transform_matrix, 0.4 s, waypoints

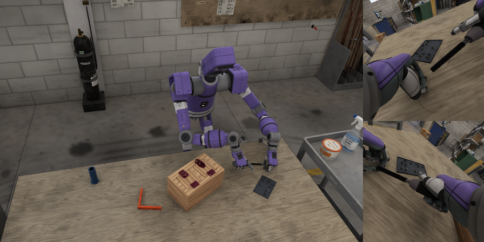R 499 99 37, -1 3 -100, 99 14 -1, 0, tips 65 96 79, 21 30 74, 6 27 61, -11 24 60. L 509 280 -5, 0 -27 -96, -100 8 -2, 0, tips 19 -39 105, 19 -55 107, 7 -45 64, -10 -42 57. Base. Camera 1487 -604 1386, -73 22 -64, 27 96 3
right matrix: -0.138 0.990 -0.013 0.499 0.990 0.139 0.027 0.099 0.029 -0.009 -1.000 0.037; gripper: 0.000; thumb: 0.065 0.096 0.079; index: 0.021 0.030 0.074; middle: 0.006 0.027 0.061; ring: -0.011 0.024 0.060
left matrix: -0.085 -0.996 -0.001 0.509 -0.960 0.082 -0.269 0.280 0.268 -0.022 -0.963 -0.005; gripper: 0.000; thumb: 0.019 -0.039 0.105; index: 0.019 -0.055 0.107; middle: 0.007 -0.045 0.064; ring: -0.010 -0.042 0.057
base: 0.000 0.000 0.000

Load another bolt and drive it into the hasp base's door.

right matrix: -0.022 1.000 0.002 0.492 0.994 0.021 0.108 0.110 0.108 0.004 -0.994 -0.003; thumb: 0.065 0.095 0.080; index: 0.021 0.030 0.071; middle: 0.006 0.029 0.060; ring: -0.011 0.027 0.055
left matrix: -0.085 -0.996 0.000 0.508 -0.960 0.082 -0.269 0.280 0.268 -0.023 -0.963 -0.006; thumb: 0.018 -0.038 0.107
